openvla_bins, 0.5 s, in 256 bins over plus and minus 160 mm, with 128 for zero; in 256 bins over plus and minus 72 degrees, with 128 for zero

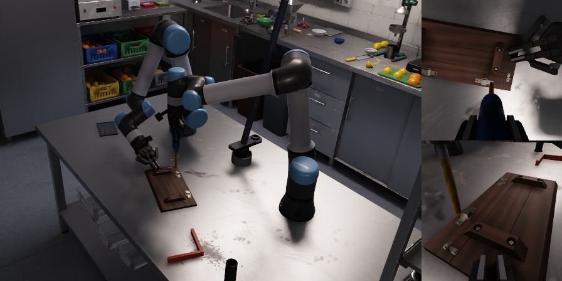R -262 112 1988, 60 76 -22, -67 34 -66, 10. L -154 -32 1878, -4 86 50, -50 -45 74, 32. Camera 1892, 5 -87 -50

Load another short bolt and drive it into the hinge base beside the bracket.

123 111 127 129 126 131 30 113 117 122 128 128 128 67
